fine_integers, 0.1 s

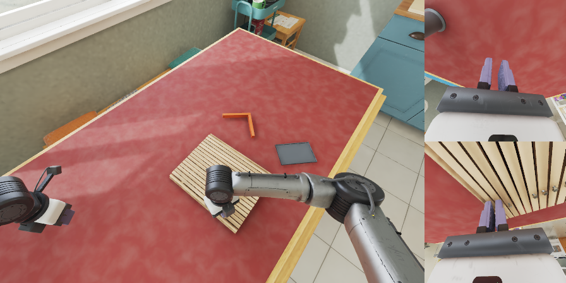R 364 -38 47, -18 -11 -98, 51 -86 0, 6. L 330 420 129, 0 0 -100, -15 -99 0, 16. Base. Head 0 58. Camera 229 0 680, 54 0 -84, 0 -100 0
36366,-3758,4718,29605,8180,-3114,617,33008,42018,12913,-31314,2423,13,1576,0,0,0,-45,10057

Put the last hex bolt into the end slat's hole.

36366,-3758,4419,29609,8182,-3112,17,33012,42019,12916,-31313,2424,16,1576,14,16,1,-67,10055
